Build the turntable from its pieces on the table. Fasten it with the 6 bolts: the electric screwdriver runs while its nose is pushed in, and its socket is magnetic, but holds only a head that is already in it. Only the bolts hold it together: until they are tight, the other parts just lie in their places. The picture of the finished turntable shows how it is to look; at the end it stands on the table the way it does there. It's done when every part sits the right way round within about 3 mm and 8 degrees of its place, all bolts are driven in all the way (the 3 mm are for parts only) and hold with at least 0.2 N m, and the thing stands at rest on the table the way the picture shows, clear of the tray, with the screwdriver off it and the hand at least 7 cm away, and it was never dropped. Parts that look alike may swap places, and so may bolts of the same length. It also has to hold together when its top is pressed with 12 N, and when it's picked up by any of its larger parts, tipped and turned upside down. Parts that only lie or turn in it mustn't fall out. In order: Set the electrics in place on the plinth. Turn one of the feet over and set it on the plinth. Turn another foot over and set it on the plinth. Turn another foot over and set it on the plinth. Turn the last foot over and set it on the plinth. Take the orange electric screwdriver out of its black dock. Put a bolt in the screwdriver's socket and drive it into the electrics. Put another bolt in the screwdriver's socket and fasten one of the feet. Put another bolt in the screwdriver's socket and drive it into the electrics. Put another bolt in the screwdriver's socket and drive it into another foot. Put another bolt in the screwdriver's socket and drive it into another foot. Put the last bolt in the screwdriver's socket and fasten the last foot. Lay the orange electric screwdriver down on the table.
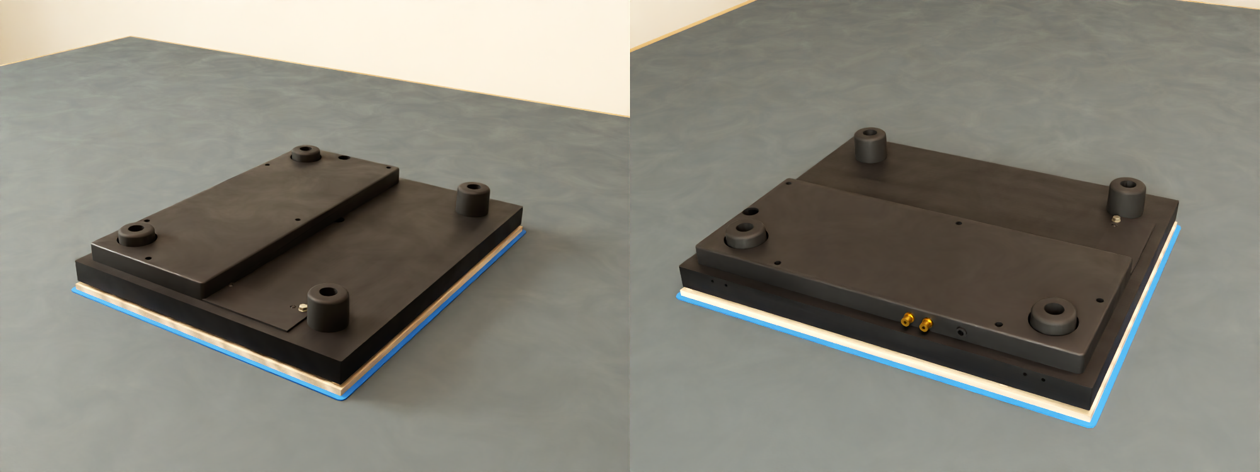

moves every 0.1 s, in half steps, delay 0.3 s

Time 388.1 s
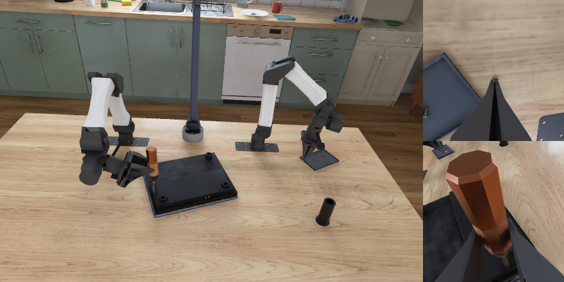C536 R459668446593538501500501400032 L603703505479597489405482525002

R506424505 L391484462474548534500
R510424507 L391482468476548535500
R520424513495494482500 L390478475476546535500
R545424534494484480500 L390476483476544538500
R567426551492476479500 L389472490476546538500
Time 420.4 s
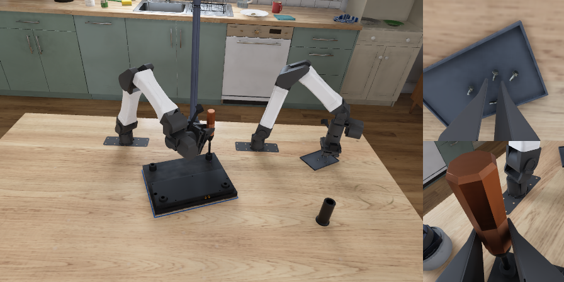C536 R506665506566537565570499429032 L634706521503600501599497486014

hold
hold
hold
hold
hold
hold
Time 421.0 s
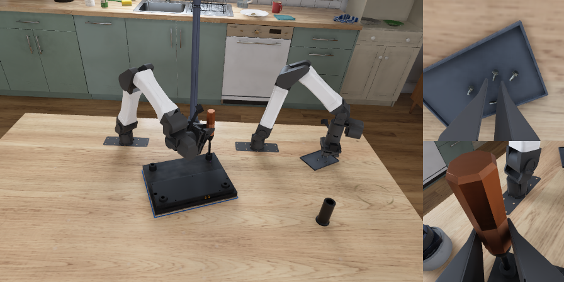C536 R506665506566537565570499429032 L634706521503600501599497486014

hold
hold
hold
hold
hold
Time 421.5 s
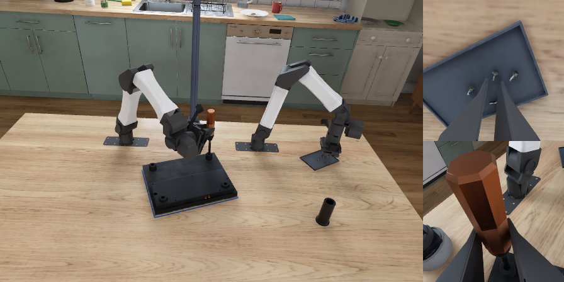C536 R506665506566537565570499429032 L634706521503600501599497486014

hold
R503476503
R503472503
R504472504
R504476504
R503478503505498488500
R503480503
R502482504
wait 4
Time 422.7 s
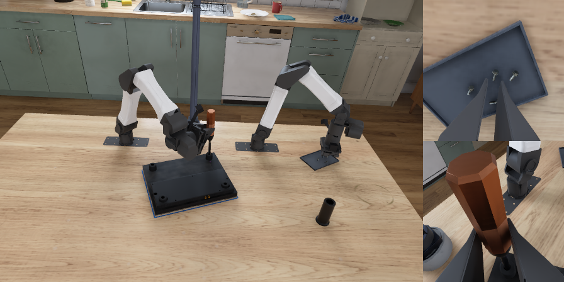C536 R506665506566536565570499429032 L634706521503600501599497486014

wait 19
R503482503
R501498501503498497500
R500518497499500507500
R497544497495502517500
R494570497490502526500
R493576499488500527500
hold
R496540496495502514500
R499514499499502504500
